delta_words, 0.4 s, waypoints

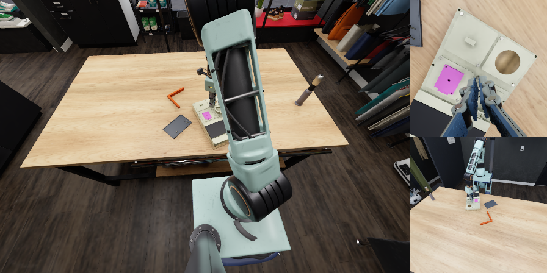R 41 575 548, 0 100 0, 36 0 93, 5. Base. Camera 1428, 0 87 50, 100 0 0

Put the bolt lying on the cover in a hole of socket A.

R down 5 near 1 cw 1 close 5
